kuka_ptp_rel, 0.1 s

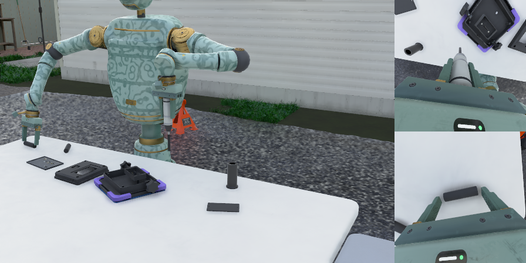R joints 18 79 -62 92 73 -39 41, 315 -519 31, 20 -3 -98, -12 -99 0, 95. L joints 58 76 -57 126 120 -114 86, 349 343 285, -1 0 -100, 0 -100 0, 34. Torso joints 408. Base. Camera 1780 1327 742, -82 -49 -29, -51 86 -1

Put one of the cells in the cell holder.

L: GRIP(0.0)
